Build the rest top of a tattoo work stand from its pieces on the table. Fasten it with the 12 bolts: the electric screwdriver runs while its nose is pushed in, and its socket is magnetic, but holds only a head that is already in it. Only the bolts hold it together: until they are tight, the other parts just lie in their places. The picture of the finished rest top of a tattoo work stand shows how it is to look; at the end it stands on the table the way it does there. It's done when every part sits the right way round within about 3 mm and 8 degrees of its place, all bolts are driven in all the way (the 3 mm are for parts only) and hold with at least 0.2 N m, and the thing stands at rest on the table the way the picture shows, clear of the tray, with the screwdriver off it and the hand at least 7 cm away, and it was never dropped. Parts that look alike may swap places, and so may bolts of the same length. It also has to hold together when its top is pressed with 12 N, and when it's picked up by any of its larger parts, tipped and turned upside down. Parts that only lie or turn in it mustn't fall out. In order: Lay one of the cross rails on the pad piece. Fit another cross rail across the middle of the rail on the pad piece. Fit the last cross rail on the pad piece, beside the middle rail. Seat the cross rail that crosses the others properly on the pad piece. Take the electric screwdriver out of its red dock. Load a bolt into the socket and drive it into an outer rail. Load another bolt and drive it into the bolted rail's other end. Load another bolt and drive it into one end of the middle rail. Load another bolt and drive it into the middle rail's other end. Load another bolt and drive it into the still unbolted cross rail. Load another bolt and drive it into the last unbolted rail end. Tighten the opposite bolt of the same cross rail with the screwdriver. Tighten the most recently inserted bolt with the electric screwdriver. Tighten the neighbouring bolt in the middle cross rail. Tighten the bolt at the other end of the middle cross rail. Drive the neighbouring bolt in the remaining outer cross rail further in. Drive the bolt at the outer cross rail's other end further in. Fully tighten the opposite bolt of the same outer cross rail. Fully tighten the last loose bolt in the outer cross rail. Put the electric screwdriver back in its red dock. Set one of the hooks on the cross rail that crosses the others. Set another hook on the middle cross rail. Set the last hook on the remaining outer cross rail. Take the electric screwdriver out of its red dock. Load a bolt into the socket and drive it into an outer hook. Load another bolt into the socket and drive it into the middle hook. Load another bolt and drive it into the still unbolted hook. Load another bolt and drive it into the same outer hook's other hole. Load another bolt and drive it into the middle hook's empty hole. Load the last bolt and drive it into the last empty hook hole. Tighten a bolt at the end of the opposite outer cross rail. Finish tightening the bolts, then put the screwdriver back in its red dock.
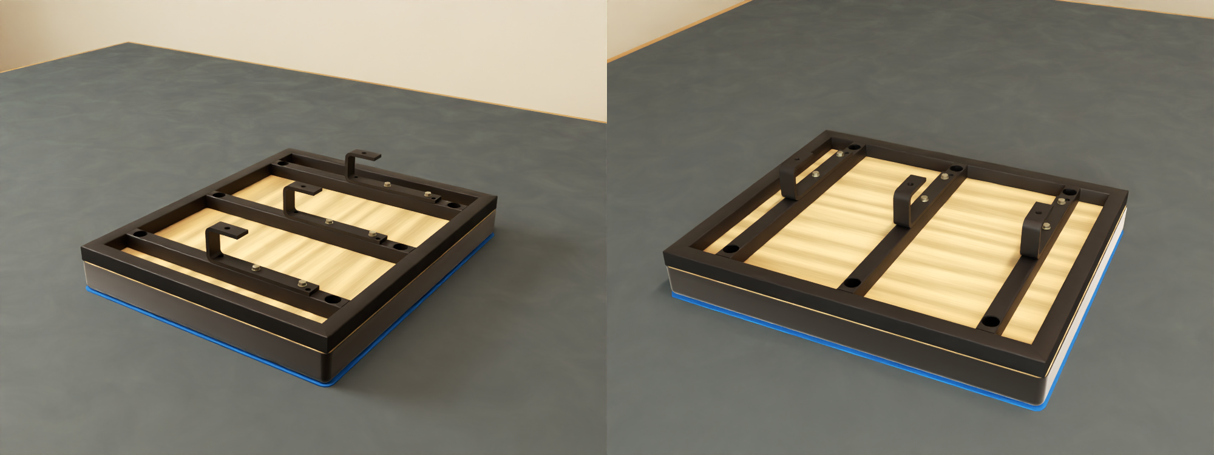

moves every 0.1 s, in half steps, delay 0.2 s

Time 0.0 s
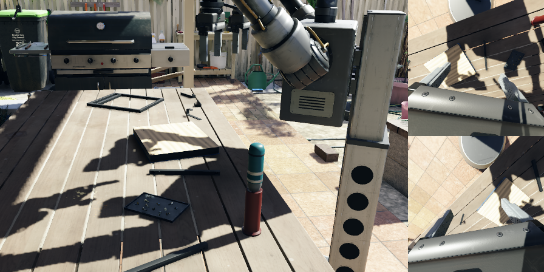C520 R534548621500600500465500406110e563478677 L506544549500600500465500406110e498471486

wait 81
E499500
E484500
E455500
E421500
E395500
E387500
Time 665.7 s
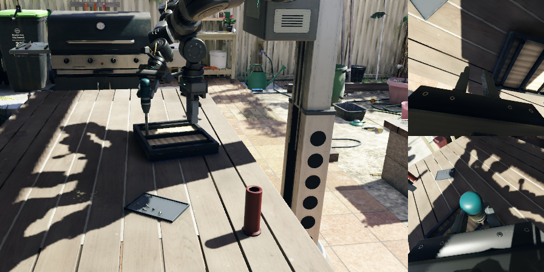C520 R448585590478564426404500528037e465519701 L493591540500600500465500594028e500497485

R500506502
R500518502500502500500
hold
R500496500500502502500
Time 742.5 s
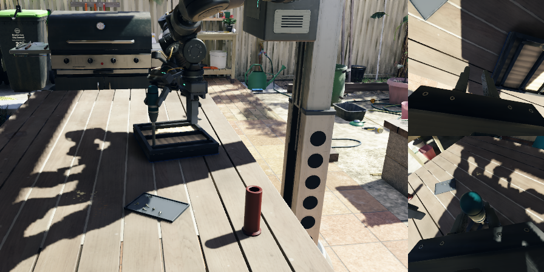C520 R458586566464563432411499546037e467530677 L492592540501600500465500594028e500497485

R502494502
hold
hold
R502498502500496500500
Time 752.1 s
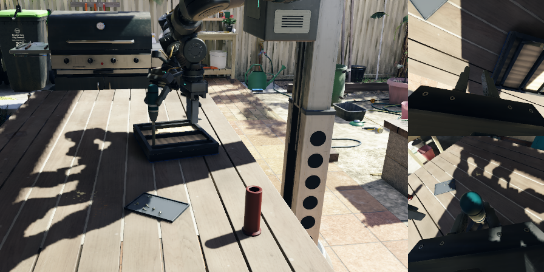C520 R458585566463563432412499547036e467530677 L493591540500600500465500594028e500497485

R502498502500486500500
R504498502500472500500
R502498502500476502500
hold
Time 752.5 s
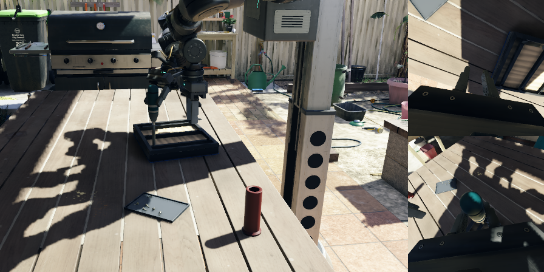C520 R458585566469563429408499539036e466528678 L493591540500600500465500594028e500497485

hold
R500498500500500500500
hold
hold
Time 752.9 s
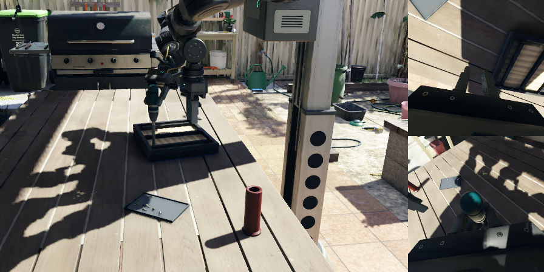C520 R458585566472563428406498534036e466528679 L493591540500600500465500594028e500497485

R500500502
R500512502
R500522502500502500500
R500510502
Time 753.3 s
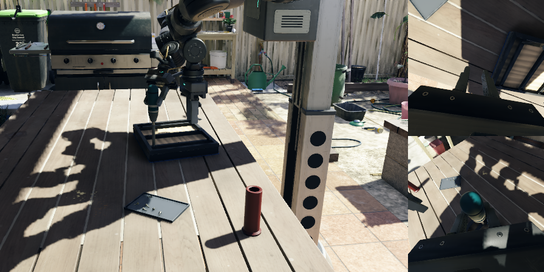C520 R458586566473563427406499534036e466528679 L493591540500600500465500594028e500497485

R500490500500502500500
R500488500500502500500
R500492500
hold
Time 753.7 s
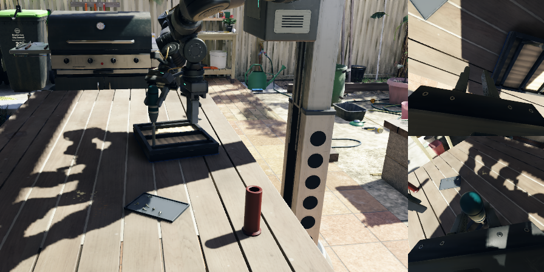C520 R458586566472563428407499536036e466528679 L493592540500600500465500594028e500497485

hold
hold
hold
hold
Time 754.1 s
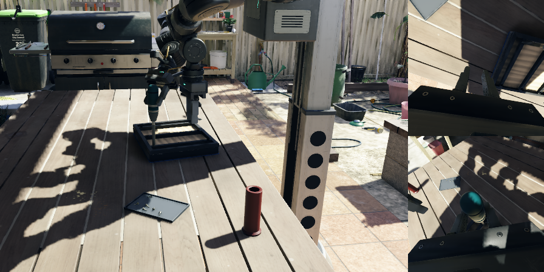C520 R458585566471563428407499536036e466528679 L493591540500600500465500594028e500497485

R500500502
R500512502500502500500
R500522502
R500510500
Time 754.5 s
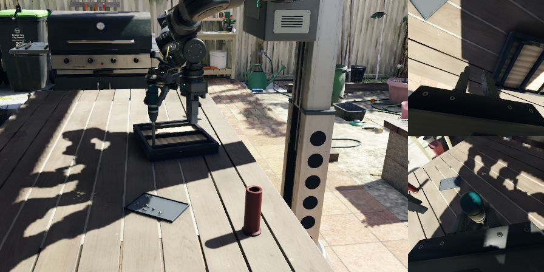C520 R458586566471563428407499536036e466528679 L493591540500600500465500594028e500497485

R500490502500502502500
R500488500
R500492500500502500500
hold
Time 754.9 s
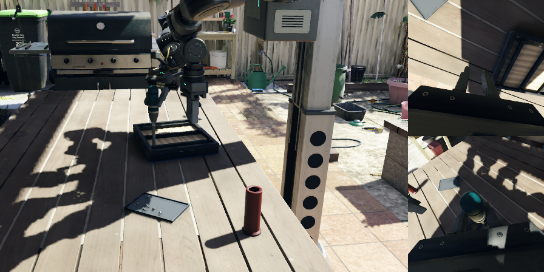C520 R458586566470563428407499538036e467529679 L493592540500600500465500594028e500497485

hold
hold
hold
hold
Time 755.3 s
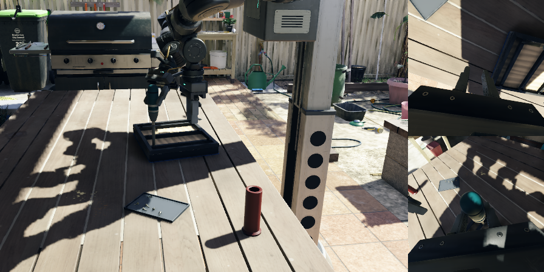C520 R458585566470563428407499538036e466528678 L493591540500600500465500594028e500497485

R500500500
R502510502500502500500
R502522502
R502510502
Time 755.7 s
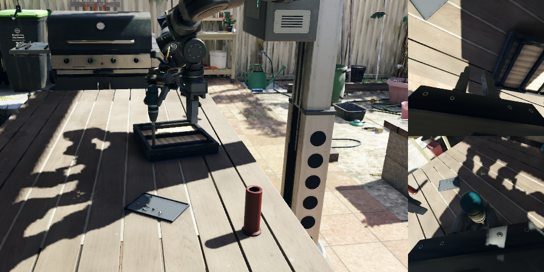C520 R458585566470563428407499538036e466528678 L493591540500600500465500594028e500497485

R500490500500502500500
R500486500
hold
hold
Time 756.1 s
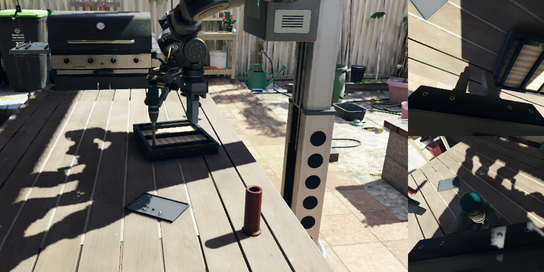C520 R458586566469563429408499540036e467529678 L493591540500600500465500594028e500497485

R502492502
hold
R500498502500502500500
hold
